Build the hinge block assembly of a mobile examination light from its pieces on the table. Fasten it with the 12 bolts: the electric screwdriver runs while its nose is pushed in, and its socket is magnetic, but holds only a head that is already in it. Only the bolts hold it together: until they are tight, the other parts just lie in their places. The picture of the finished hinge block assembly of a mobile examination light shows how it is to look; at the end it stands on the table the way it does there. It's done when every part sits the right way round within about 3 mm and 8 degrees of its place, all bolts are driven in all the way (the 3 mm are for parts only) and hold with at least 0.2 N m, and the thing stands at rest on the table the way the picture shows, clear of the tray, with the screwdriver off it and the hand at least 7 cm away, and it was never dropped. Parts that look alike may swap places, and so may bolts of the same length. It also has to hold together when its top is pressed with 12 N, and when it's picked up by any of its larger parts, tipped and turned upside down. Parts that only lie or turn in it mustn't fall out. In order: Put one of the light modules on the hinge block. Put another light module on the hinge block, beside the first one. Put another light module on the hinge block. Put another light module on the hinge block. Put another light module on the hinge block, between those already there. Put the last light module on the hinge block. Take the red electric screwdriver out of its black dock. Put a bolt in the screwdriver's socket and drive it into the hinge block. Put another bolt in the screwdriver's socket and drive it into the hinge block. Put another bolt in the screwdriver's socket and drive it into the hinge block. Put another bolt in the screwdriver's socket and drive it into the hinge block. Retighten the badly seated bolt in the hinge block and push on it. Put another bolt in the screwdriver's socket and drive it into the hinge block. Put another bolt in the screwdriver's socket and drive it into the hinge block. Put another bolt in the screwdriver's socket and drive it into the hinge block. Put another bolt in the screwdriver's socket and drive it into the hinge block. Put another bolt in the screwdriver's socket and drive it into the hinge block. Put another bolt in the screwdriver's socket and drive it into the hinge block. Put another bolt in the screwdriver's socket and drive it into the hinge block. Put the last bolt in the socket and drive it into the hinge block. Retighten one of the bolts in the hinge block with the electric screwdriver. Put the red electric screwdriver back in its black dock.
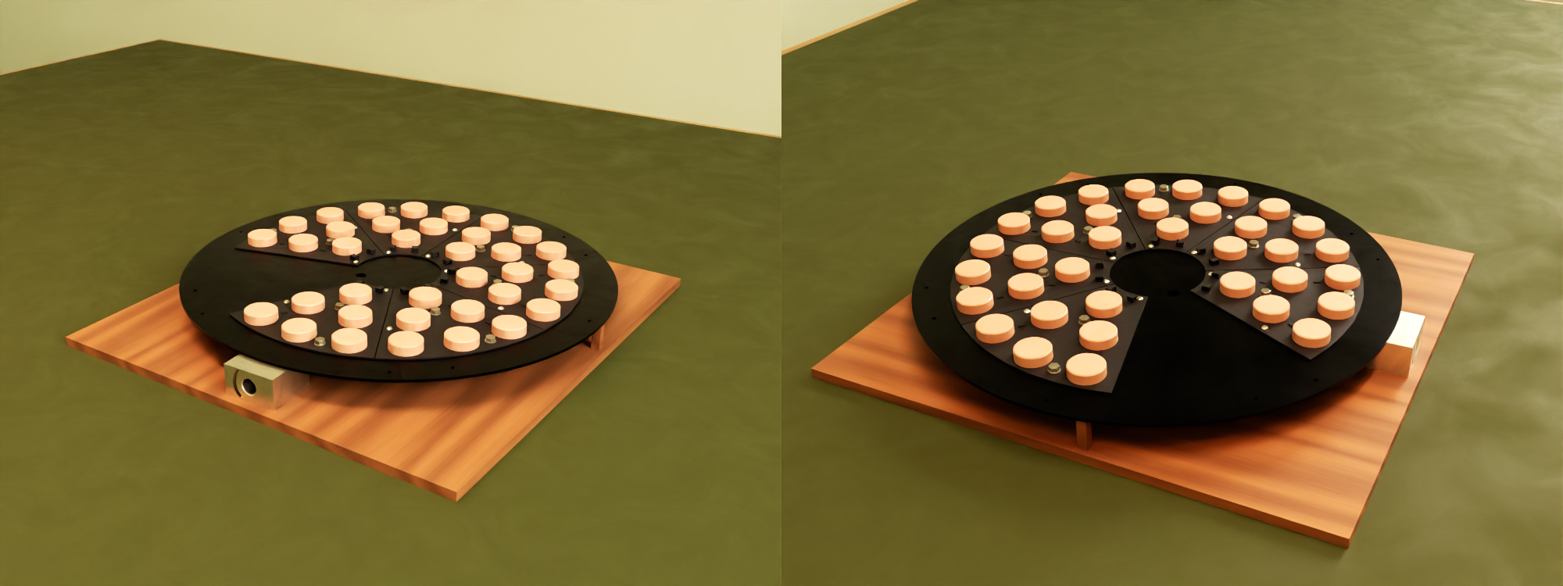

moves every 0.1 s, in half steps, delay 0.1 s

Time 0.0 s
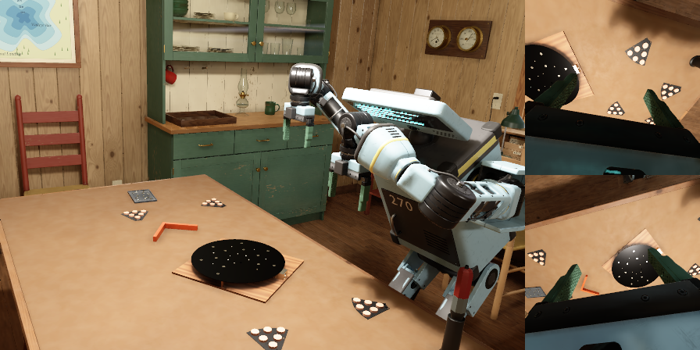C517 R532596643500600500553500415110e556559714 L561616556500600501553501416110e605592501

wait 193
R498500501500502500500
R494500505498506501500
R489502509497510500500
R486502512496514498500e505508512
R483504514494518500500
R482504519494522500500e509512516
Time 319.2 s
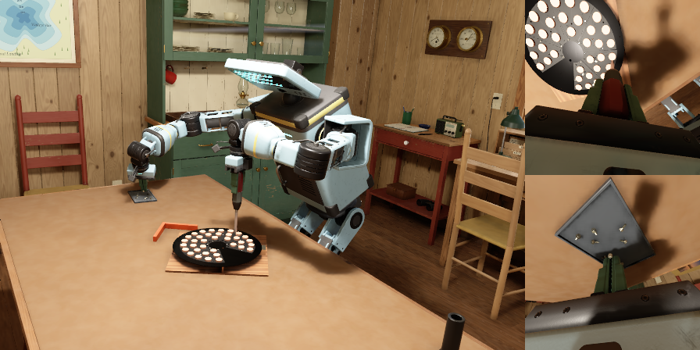C517 R381679742499590544400500499002e426610777 L484640638499600500546501589032e538595585

L500494500
L500492500
L500490500
L500488500
L502486499
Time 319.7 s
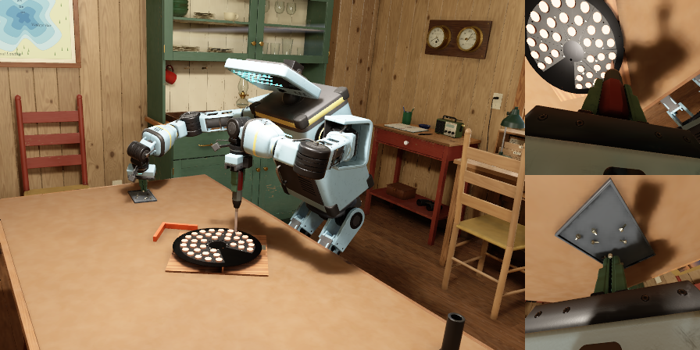C517 R381679742499590544400500499002e426610777 L484638638500600500547500589032e538594585

L503484500
L509484498
L514484495
L513486494
L512490495
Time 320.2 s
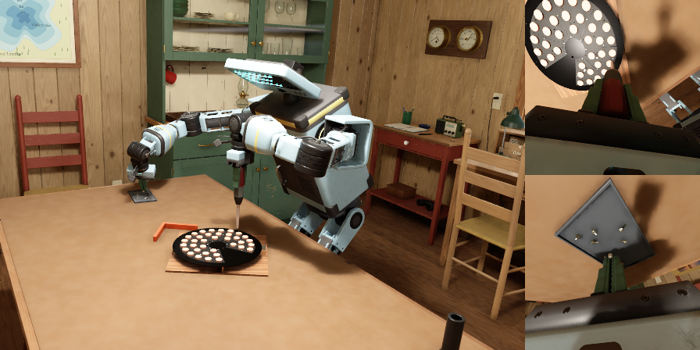C517 R381679742499590544400500499002e426610777 L486634638500600500547501588032e540592584

hold
L503498500
hold
hold
hold
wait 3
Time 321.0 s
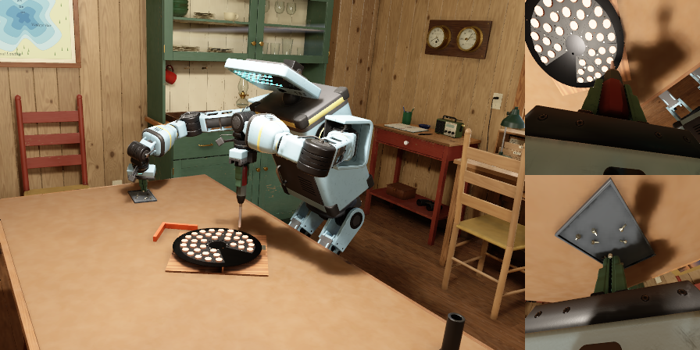C517 R381679742499590544400500499002e426610777 L487634637500600500547501588032e541592584

hold
hold
hold
hold
hold
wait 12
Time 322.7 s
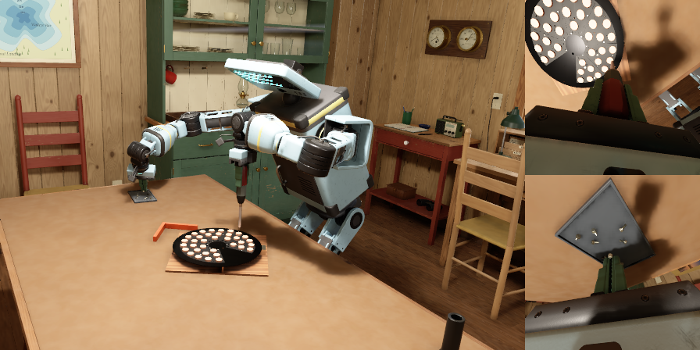C517 R381679742499590544400500499002e426610777 L487634637500600500547500588032e541592584

hold
hold
hold
hold
hold
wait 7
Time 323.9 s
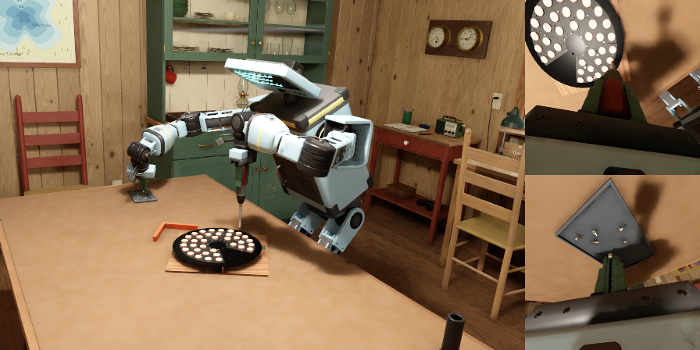C517 R381679742499590544400500499002e426610777 L487634637500600500547500589032e541592584

hold
hold
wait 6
R500502500
R500506500
R500512500
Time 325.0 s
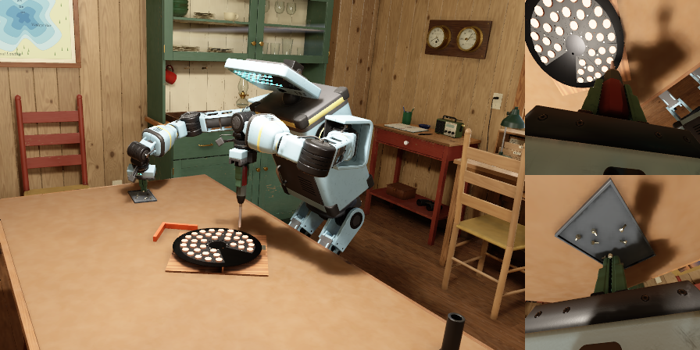C517 R381680742499590544400500499002e426610777 L487634637500600500547500588032e541592584

R500516500
R500518500
R500516500
R500512500
R500508500
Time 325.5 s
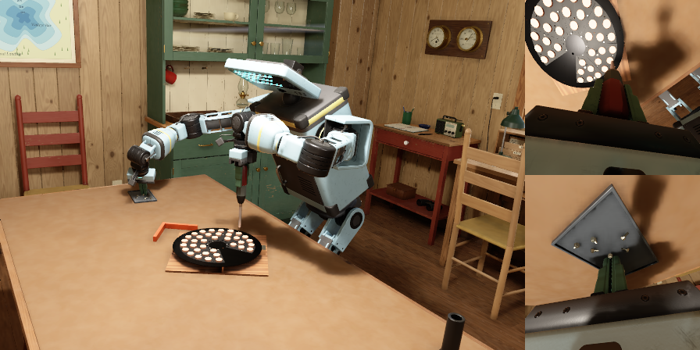C517 R381684742499590544400500499002e427612776 L487634637500600500547500589032e541592584

R500506500
hold
R500500500498500501515
R500500500500500500507
hold
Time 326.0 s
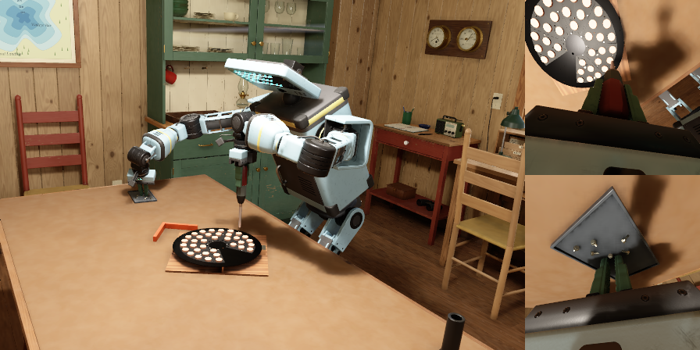C517 R380685742499590544400499499017e427613776 L487634637500600500547501588032e541592584

R500500500500500500500
hold
hold
hold
hold
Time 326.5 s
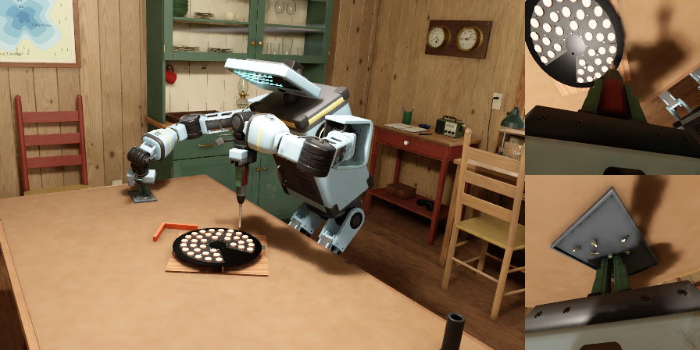C517 R380685742499590544400499499007e427613776 L487634637500600500547500589032e541592584

hold
R500498503
hold
R500494506
R500492506
R501492507
R501490507
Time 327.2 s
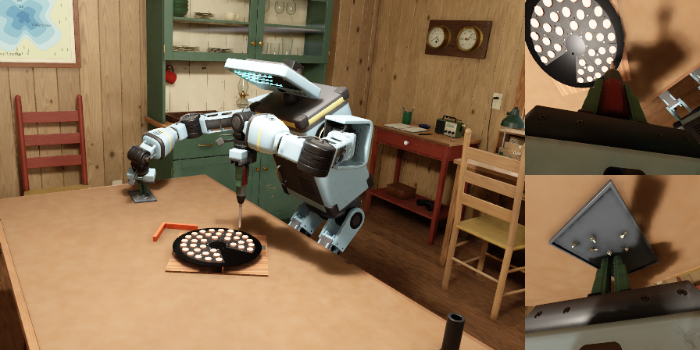C517 R380683743499590544400499499007e427612777 L487634637500600500547500589032e541592584

R500486506
R500482503
R500484500
R500490500
R500496500
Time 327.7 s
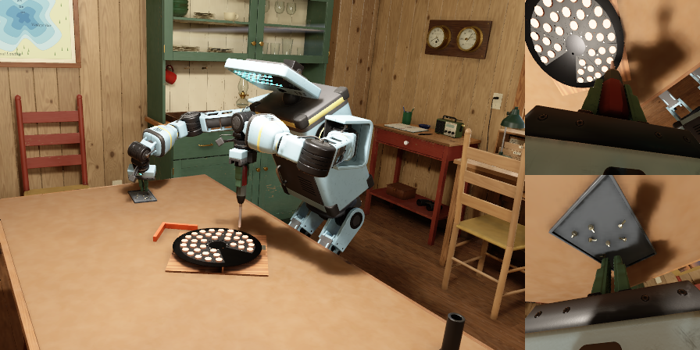C517 R380680744499590544400499499007e427610779 L487634637500600500547500589032e541592584

hold
hold
hold
hold
hold
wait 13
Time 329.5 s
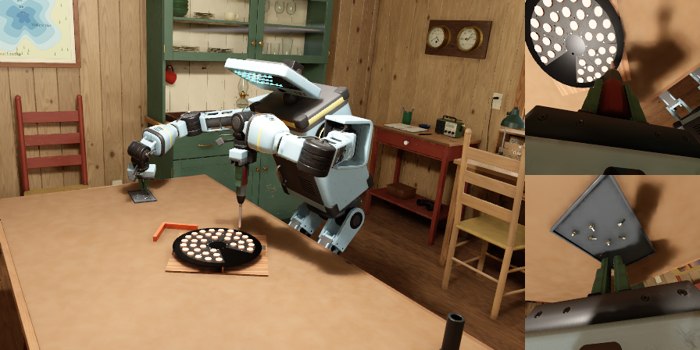C517 R380679744499590544400499499007e427610779 L487634637500600500547500588032e541592584

hold
hold
hold
hold
hold
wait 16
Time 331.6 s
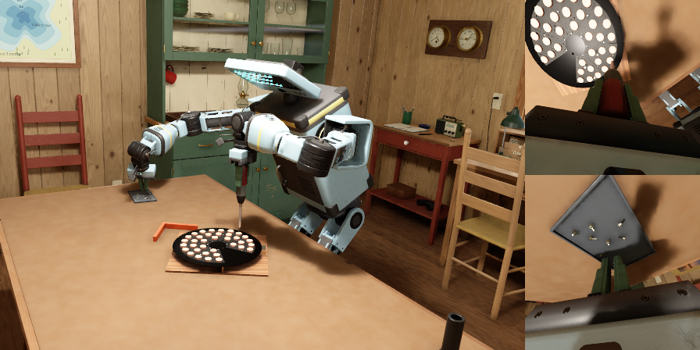C517 R380679744499590544400499499007e427610779 L487634637500600500547500588032e541592584

hold
hold
hold
hold
hold
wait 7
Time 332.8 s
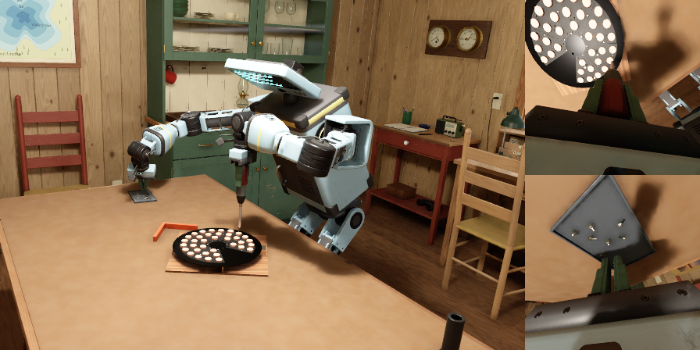C517 R380679744499590544400499499007e427610779 L487634637500600500547500589032e541592584

hold
hold
hold
hold
hold
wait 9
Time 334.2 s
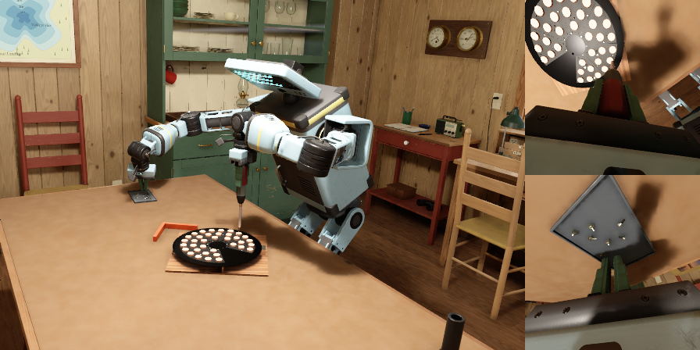C517 R380679744499590544400499499007e427610779 L487634637500600500547500588032e541592584

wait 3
R500498500 L500496500
R500496500 L500494500
R502488499 L500490500
R505478496498502501500 L500486500
R512472487497506503504 L500482500
R527470474495510504500 L500478500
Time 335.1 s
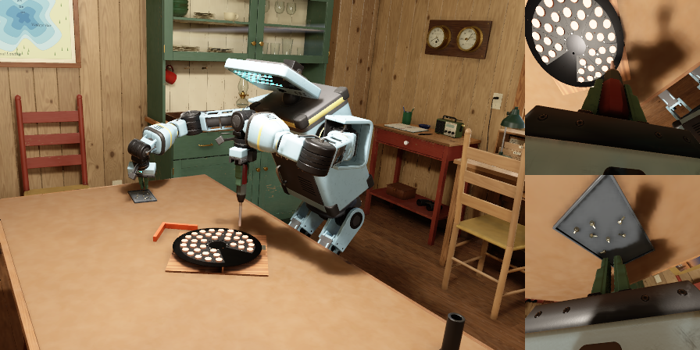C517 R381676743499590543400499500008e427608780 L487632637500600500547500588032e541591584

R543474455492516507507 L502478493
R557482437489524509500 L505480482
R565490425486528512508 L508484467
R569494421486530512500 L511488445
R572496421487532509508e497504476 L515492429
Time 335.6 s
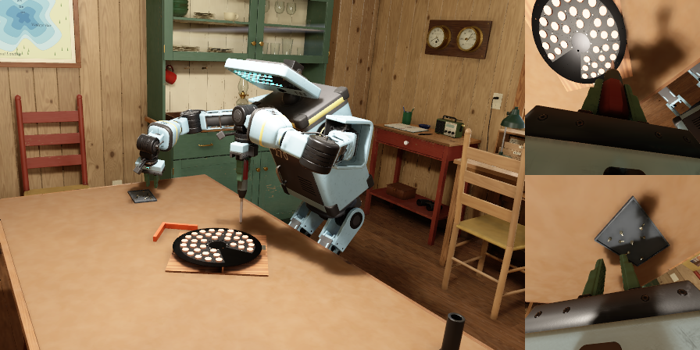C517 R395671727498594535402491520026e426609778 L488627632500600500547500588032e546589582

R575498419485532508500 L520496413e565502480
R573496420485532508507 L522496407
R572498421485534508500 L521496405
R570500423485534508508 L519498412
R569498421485532508500 L516498425
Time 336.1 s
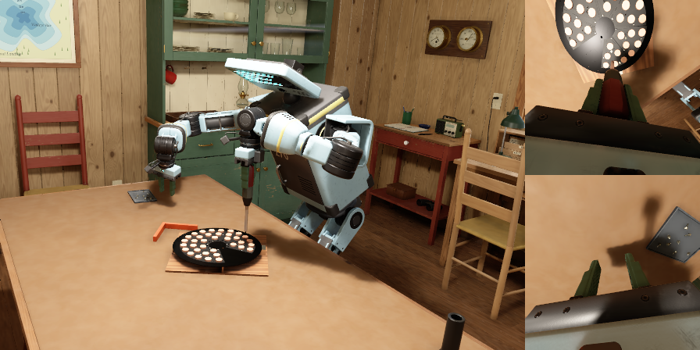C517 R415670705499598522415488551048e426611768 L494626607500600500547500589032e563591577

R572498421486532505507 L514498440499500498500
R572496421487534503500 L510498460
R571494420487534503508 L504496478
R568496420486532502500 L501496492
R566496424486532502506
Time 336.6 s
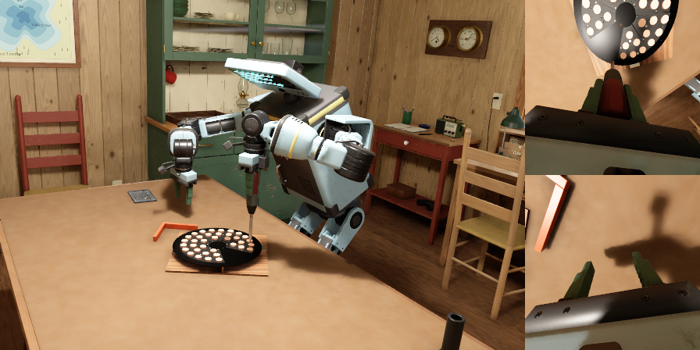C517 R435669683500600509435493576064e428616753 L496626595500600500547500588032e568592577

R561498433487528501500 L500498500
R549498447490522501500
R532500464493516501500
R517500480496508501500
R506500492
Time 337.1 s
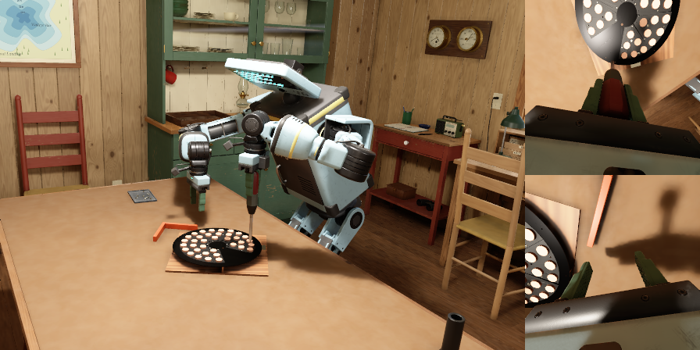C517 R448668668500600500453500588070e431619743 L496626595500600500547500588032e568592577

R502500499499500498505
R500500500
R500500500500500500497
hold
hold
